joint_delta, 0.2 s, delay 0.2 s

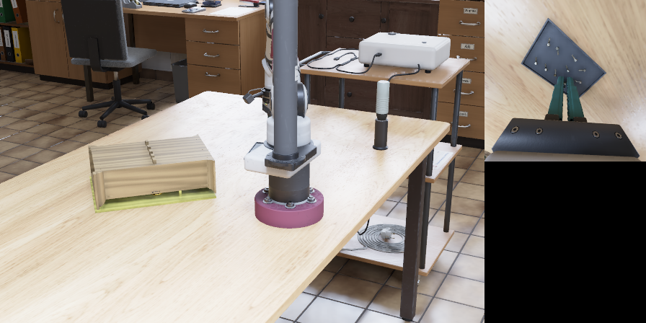R joints 58 50 89 -10 48 60, 245 -381 785, 2 2 -100, 74 -67 0, 6. Camera -715 1460 1517, 47 -81 -35, -87 -49 -2

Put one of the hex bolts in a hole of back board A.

R513438565658563333494
